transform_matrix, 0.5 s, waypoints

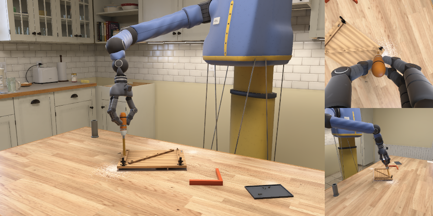R 864 103 210, 12 28 -95, 99 0 12, 18, tips 0 -25 175, 15 18 177, -15 13 176. Base. Camera 1419 1311 523, -53 -83 -19, -84 54 0
matrix: -0.033 0.993 0.118 0.864 0.960 -0.001 0.280 0.103 0.278 0.122 -0.953 0.210; gripper: 0.018; thumb: 0.000 -0.025 0.175; index: 0.015 0.018 0.177; middle: -0.015 0.013 0.176
base: 0.000 0.000 0.000

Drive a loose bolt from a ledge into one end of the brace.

matrix: -0.035 0.992 0.121 0.864 0.959 -0.001 0.284 0.098 0.282 0.126 -0.951 0.204; gripper: 0.003; thumb: 0.000 -0.005 0.167; index: 0.015 -0.006 0.165; middle: -0.015 0.006 0.174
base: 0.000 0.000 0.001
